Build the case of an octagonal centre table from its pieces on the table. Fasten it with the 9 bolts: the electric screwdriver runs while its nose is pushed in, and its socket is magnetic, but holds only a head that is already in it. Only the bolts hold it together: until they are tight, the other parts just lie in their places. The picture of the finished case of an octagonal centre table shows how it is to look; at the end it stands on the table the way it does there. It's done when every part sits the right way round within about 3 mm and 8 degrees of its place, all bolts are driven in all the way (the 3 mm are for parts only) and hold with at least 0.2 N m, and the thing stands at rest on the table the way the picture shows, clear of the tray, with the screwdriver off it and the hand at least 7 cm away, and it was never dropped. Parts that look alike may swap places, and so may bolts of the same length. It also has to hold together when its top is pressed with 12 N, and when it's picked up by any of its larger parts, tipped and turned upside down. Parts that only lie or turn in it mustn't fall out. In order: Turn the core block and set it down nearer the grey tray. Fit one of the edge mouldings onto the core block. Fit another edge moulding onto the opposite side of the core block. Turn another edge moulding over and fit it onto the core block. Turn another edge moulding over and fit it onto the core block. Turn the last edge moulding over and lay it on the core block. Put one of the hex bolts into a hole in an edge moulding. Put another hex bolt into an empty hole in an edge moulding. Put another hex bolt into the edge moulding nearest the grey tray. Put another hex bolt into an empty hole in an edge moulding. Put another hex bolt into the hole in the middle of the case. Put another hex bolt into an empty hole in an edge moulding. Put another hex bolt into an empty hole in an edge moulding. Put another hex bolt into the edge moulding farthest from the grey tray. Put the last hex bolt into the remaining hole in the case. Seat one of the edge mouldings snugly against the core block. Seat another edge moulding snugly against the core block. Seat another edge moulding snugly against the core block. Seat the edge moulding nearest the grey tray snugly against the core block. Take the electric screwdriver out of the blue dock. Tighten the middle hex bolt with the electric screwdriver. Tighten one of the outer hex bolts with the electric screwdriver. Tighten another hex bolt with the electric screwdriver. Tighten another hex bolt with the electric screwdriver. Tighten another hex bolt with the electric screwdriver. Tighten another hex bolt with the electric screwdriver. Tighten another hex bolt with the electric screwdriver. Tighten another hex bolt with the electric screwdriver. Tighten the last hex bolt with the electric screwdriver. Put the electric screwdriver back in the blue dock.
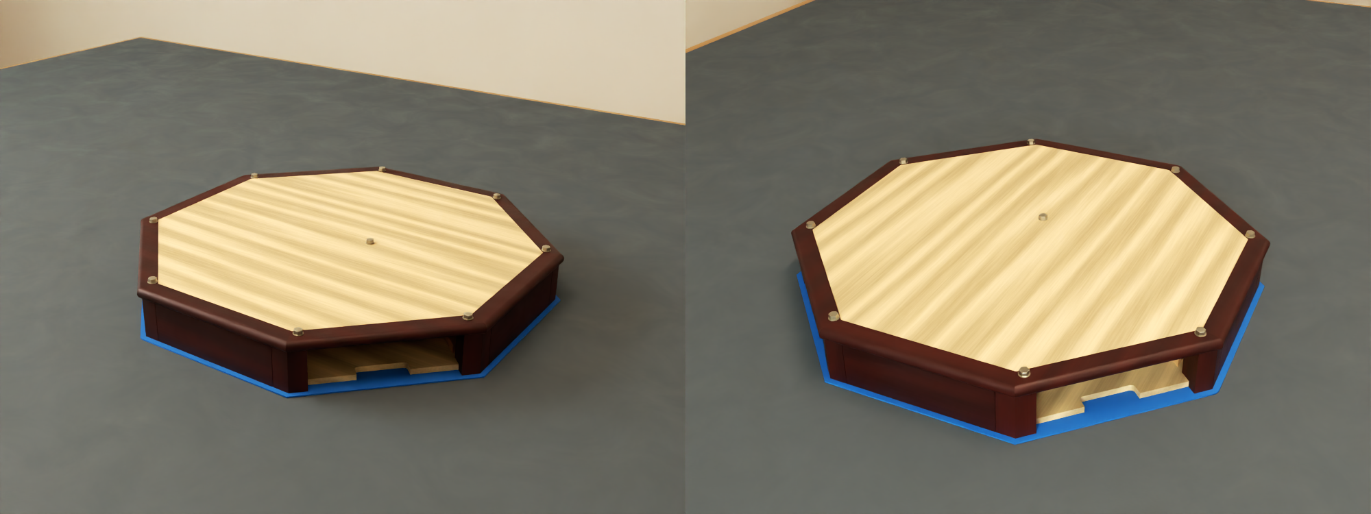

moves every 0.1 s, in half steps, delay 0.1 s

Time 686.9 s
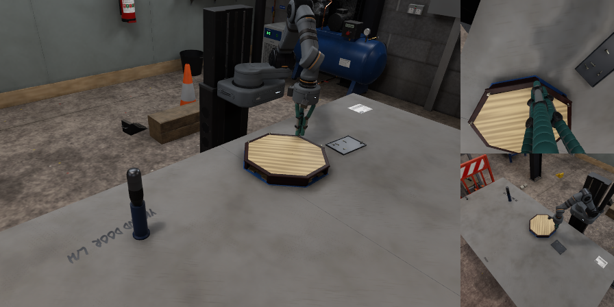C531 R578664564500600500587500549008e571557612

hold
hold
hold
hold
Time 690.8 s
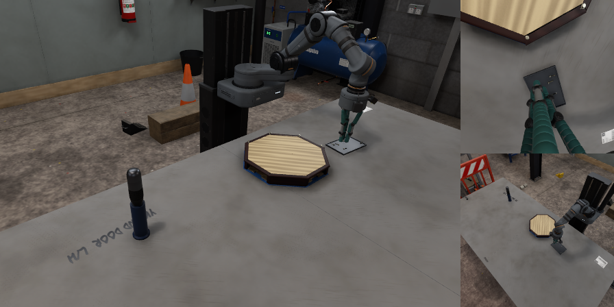C531 R621666555499600501415499553011e593566600

R502534500
R500518500498500500500
hold
hold
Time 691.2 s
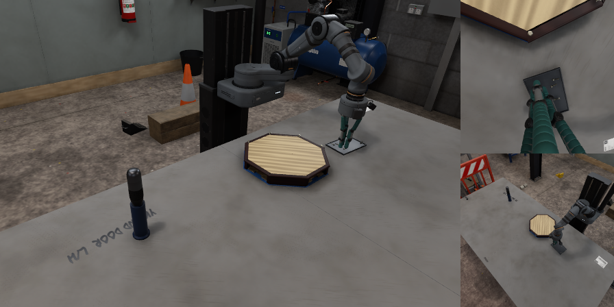C531 R622672555499600500414499551011e595569598

hold
hold
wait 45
R504502502
R512510505
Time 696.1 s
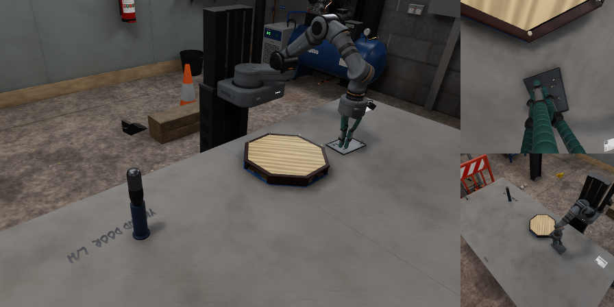C531 R621672555499600500414499551011e595568598

R517516509
R513516507500498500500
R506514504
R502512502
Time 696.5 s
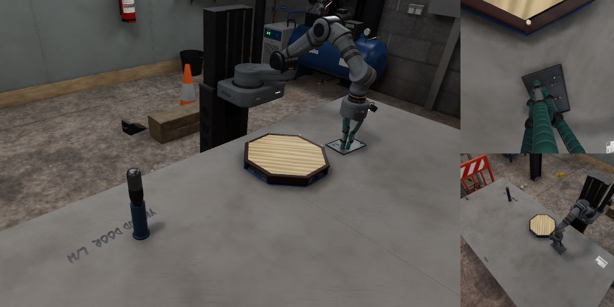C531 R624675556499600500414499550011e597570598

R500508502
R500504500
hold
R500502500500500500489
hold
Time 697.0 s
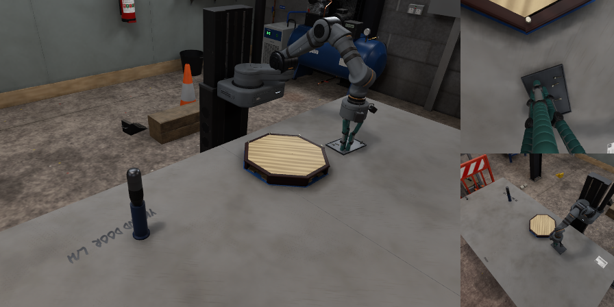C531 R624676556500600500414500550011e597571598

R500504500
hold
hold
hold
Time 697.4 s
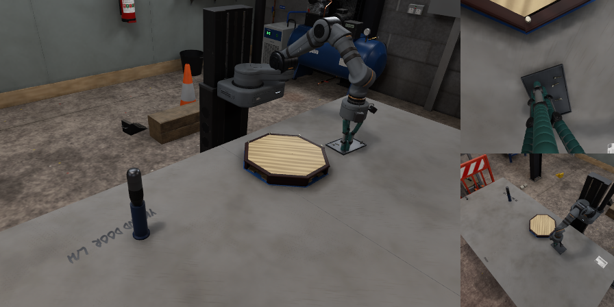C531 R624676556500600500414500550005e597571598

hold
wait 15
R500498500
R502488502
R513484509500498500500
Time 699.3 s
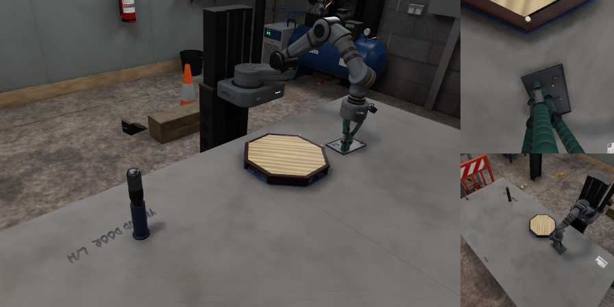C531 R624676556499600500414499550005e597571598

R530490522500496500500e515504519
R547498533500494500500
R553500536500492500500
R553500536500492500500
